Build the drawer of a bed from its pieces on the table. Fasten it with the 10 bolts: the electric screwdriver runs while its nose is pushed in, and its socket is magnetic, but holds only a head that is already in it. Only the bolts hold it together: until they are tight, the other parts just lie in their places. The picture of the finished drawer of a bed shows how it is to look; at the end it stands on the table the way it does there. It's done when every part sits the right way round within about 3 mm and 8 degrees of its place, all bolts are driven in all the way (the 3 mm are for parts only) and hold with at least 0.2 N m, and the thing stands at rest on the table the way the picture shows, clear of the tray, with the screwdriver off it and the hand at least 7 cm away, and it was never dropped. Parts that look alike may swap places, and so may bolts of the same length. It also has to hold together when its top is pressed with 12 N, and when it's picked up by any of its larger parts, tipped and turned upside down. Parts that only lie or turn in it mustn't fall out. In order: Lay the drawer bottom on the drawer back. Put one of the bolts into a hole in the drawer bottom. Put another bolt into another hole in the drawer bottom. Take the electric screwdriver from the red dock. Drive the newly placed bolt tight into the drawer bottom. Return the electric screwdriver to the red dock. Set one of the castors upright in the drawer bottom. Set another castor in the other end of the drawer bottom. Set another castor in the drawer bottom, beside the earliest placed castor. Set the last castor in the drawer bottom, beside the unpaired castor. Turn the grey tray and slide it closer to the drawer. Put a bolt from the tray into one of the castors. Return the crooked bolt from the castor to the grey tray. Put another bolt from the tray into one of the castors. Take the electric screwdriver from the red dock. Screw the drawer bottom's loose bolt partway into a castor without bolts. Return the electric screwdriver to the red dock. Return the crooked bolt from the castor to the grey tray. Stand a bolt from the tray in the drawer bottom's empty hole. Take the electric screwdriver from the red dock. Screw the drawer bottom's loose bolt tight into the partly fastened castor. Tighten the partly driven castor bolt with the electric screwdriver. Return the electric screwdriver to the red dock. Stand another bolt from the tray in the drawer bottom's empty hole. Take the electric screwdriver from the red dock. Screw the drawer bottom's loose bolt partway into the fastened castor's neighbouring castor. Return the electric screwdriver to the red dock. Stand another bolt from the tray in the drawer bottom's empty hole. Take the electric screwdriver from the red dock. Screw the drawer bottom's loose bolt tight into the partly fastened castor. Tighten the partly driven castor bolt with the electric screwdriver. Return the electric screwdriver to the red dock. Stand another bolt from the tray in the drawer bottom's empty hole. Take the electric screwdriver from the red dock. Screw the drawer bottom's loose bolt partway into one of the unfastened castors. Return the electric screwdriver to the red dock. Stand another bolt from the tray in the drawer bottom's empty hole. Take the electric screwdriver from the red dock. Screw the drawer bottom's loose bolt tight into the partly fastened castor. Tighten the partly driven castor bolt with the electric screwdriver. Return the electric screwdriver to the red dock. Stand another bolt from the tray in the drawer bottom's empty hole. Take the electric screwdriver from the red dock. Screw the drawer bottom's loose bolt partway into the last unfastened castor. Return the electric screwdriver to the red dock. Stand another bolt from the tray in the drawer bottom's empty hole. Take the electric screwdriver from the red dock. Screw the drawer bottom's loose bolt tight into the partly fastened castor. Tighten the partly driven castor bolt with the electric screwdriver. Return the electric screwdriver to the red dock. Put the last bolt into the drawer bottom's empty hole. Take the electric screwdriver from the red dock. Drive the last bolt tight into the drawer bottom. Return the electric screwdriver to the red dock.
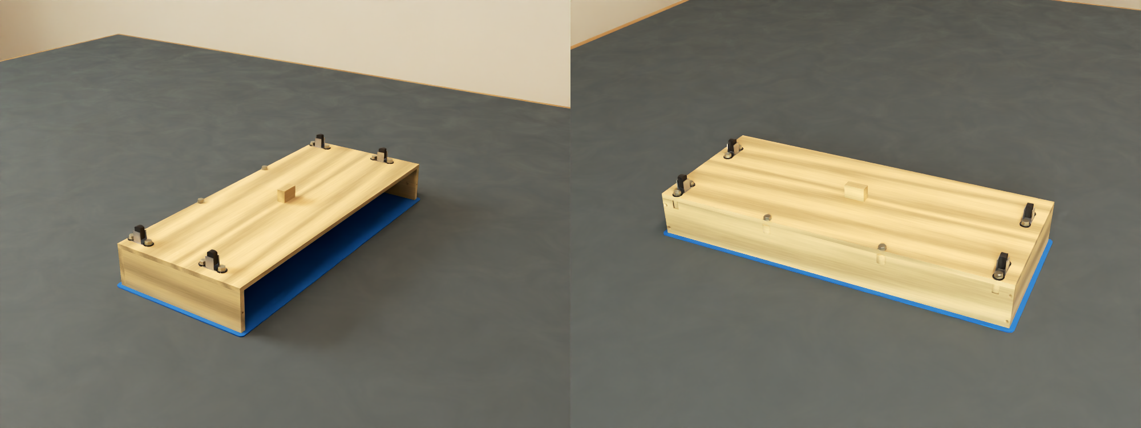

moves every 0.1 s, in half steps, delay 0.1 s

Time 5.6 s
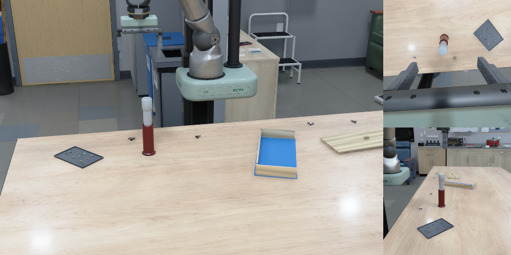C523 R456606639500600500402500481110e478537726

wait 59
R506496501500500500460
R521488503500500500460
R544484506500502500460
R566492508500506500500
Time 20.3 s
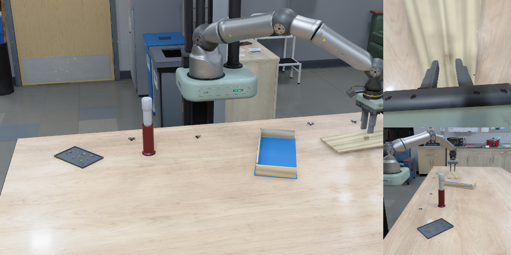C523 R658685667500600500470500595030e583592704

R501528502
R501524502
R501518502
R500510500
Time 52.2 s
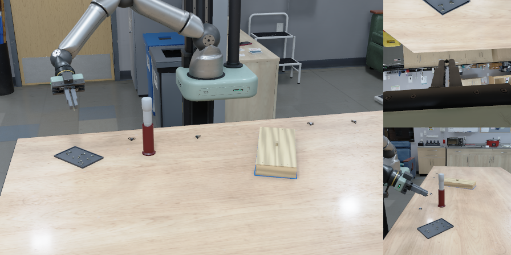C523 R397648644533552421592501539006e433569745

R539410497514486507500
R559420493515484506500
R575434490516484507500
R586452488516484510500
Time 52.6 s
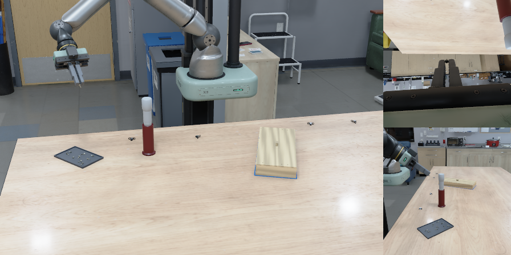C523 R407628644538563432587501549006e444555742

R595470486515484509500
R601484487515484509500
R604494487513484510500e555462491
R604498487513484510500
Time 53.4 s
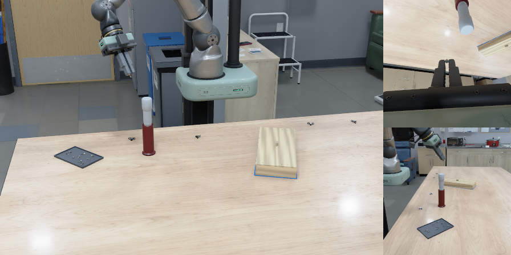C523 R453620639539582459572501570006e473535735

R603502490513486513500e545484492
R600500490513484513500
R596498491510484512500
R598500487510484512500
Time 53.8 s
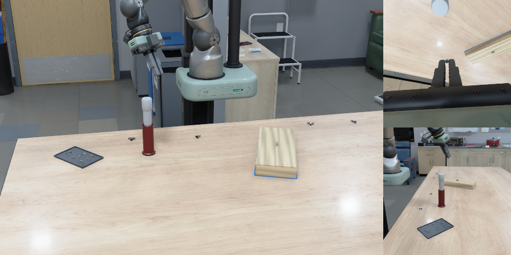C523 R476620637535589471563501577006e483532733

R599500485511484514500
R599500488510486515500
R599498491509486514500
R600496490509484514500
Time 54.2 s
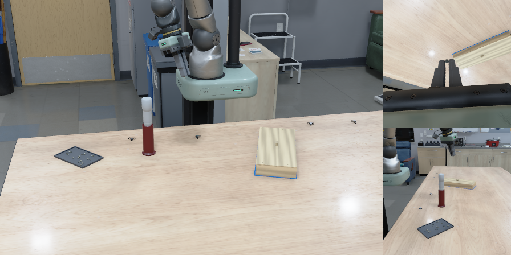C523 R498620634527594481554501584006e492531729

R601498487509484514500
R602502488507486515500e529506469
R602504491507486515500
R599512491507486515500
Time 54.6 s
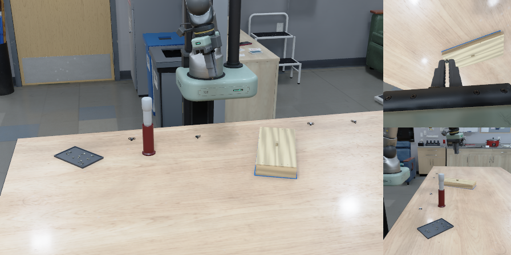C523 R520620632518598490544501590006e500532722

R598524489507484515500
R592540489507484515500
R581556488504486515500
R568572491504486515500
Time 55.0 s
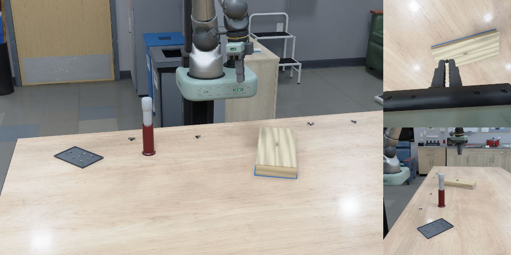C523 R541626630507600497533500594006e509538711

R553586495504484515500e533542442
R537596498503486516500
R523600499501488514500
R511602501502490512500
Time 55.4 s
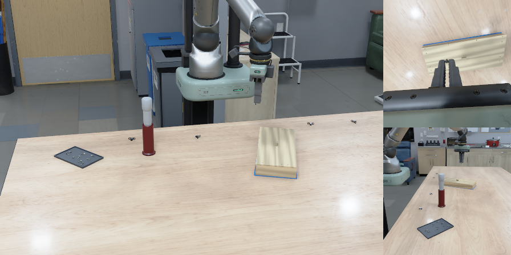C523 R552646629496600500522501597006e516547699

R503598500502492509500e517544458
R500584500501494504500
R500568500
R500552500
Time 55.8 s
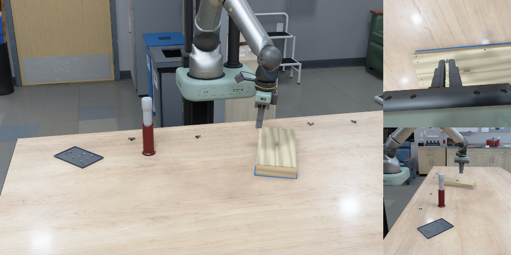C523 R552664629490600501517500599006e519554692

R498534501498500501500
R498516501
hold
hold
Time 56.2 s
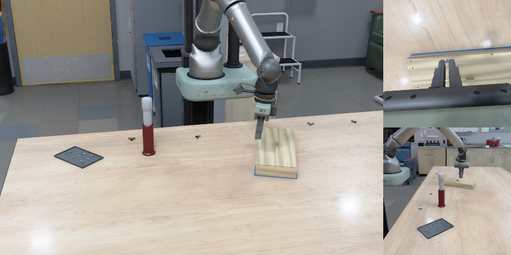C523 R552673629490599500517501599006e521558690

hold
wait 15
R502502499
R504514499
R507526499
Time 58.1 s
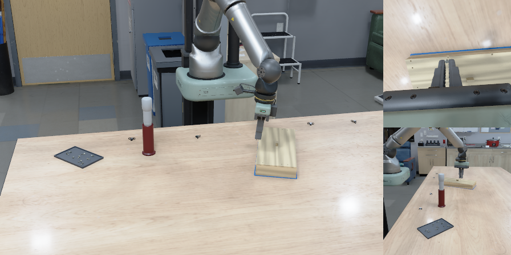C523 R552673629490599500517501599006e521558689

R510530500
R507526499
R503522500
R502518499
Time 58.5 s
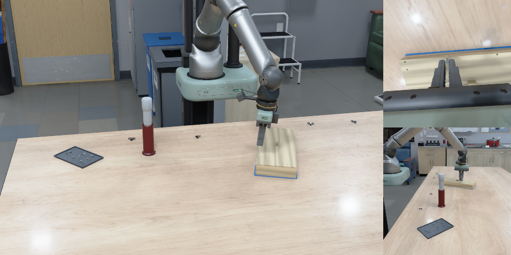C523 R554679629490599501517501599006e523561687

R503512500e495510491
R501508502
R498508501
R498510501
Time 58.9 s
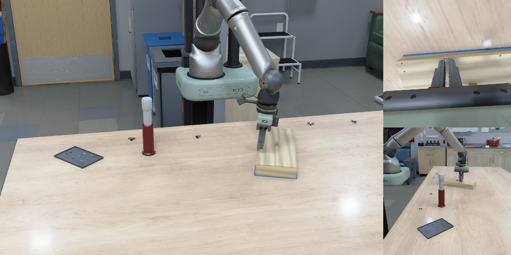C523 R554682629490599500517501599006e522563685

hold
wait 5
R498502501
R498504501
R498506501
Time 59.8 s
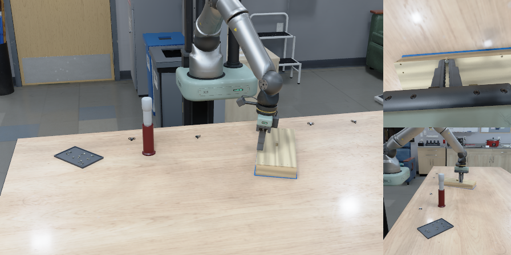C523 R554683629490599500517502599006e523564685

R498506501
hold
R498504501
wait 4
R498502501
hold
R498502501503500500514
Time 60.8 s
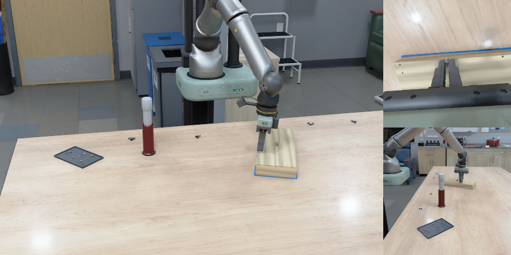C523 R555683629490599500517502599006e523564685

R498502501503500500505
R500500500500500500500
hold
hold
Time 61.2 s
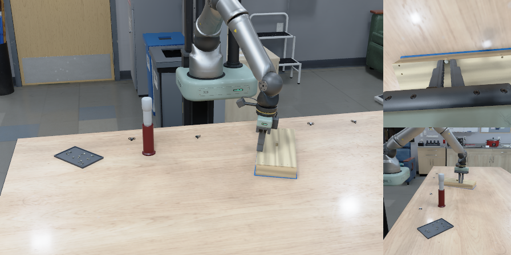C523 R554684630490599501517501599011e523564685

hold
hold
hold
hold
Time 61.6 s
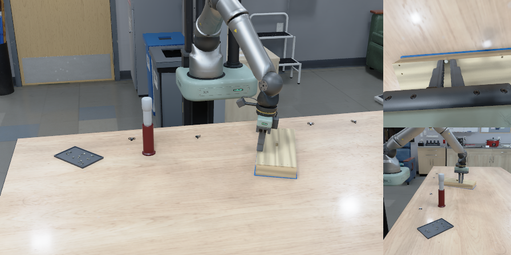C523 R554684630490599501517501599011e523564685

hold
hold
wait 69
R500484500
R500460500500500500525
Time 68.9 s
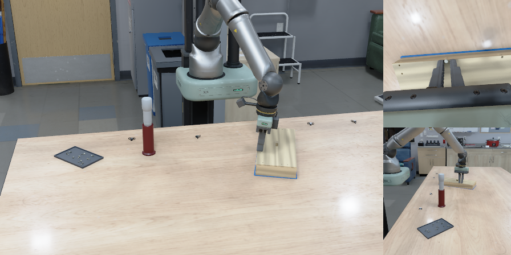C523 R554683630490599501517501599011e523563685

R500434497500504500500
R502418496500508500500
R500406497500516500500
R497402503500522500500e489458537
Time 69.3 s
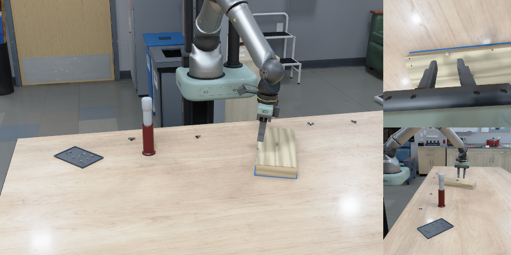C523 R555668629490599501521501598036e522555692

R484404503500528500500
R468408503501534502500
R452420501501536502500
R436432498500536500500
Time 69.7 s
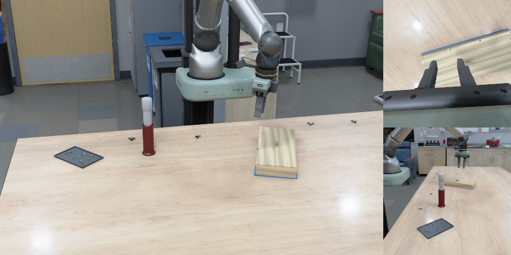C523 R550647629490599503543501590036e518546701

R423446501502536499500
R413458504502536499500e464478525
R406476505500534500500
R402488503500534500500
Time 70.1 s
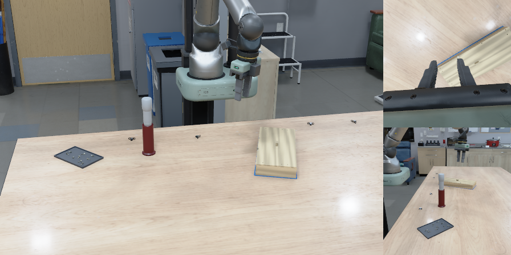C523 R532636630492600506566501575036e511541706

R403494502501536502500
R402496501501536502500
R402498501500534500500e465500505
R399500503500534500500
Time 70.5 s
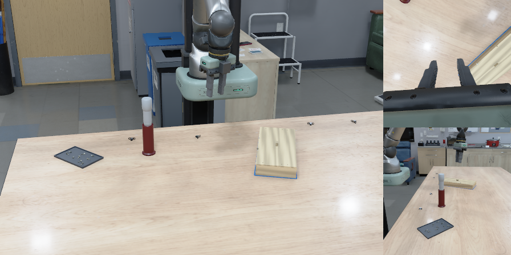C523 R510634630494599508584501555036e504540708

R401502506497536500500
R404500509494534499500
R410498510489530496500
R420500507482528494500
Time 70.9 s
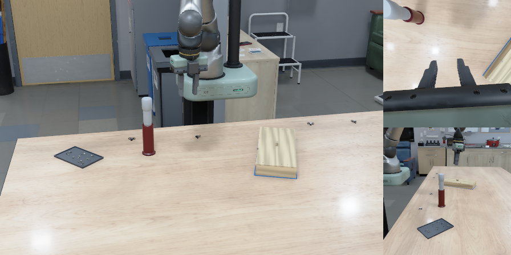C523 R488634631497600506595501531036e498539711

R423500504478528495500e470486533
R424498506477528498500
R423498504476526499500
R427496503476526499500
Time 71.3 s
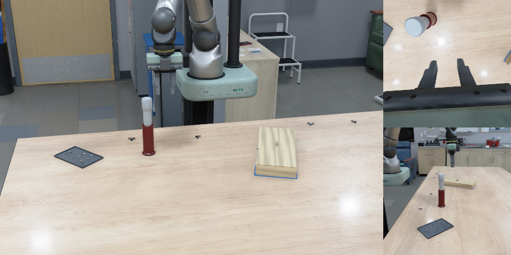C523 R471634632500600490600501510036e492536718

R426498504476526499500
R427498503477526501500
R427498503477526503500
R427496506475526505500
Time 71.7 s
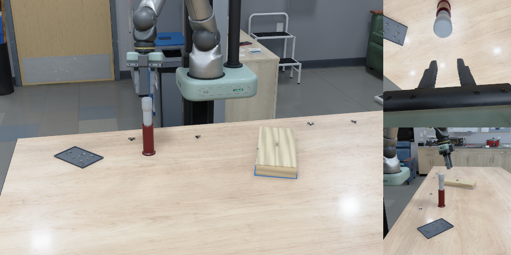C523 R455634633497596473599501490036e489534723

R420496507474520506500e472496526
R409498505471512506500
R401502506469504507500
R403506505469500507500
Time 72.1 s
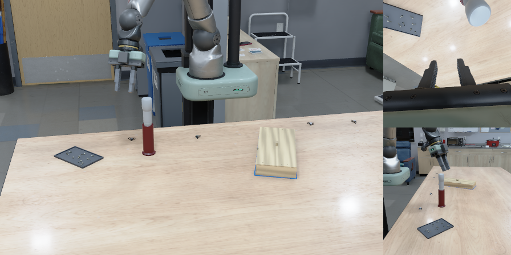C523 R436633633489588454597501477036e480535729

R403514505468500508500
R401522506468500508500
R410538507468500508500
R419554505468500508500
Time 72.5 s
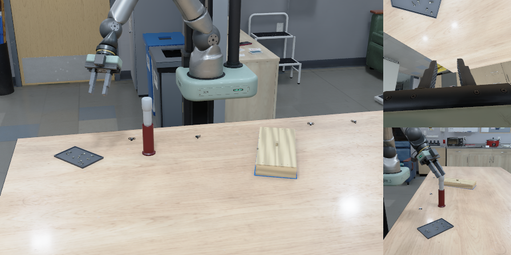C523 R415637635484575435597501477036e457544740

R433568504467500507500
R450576502467498507500
R467584501469498507500e384676588
R483590498471500509500
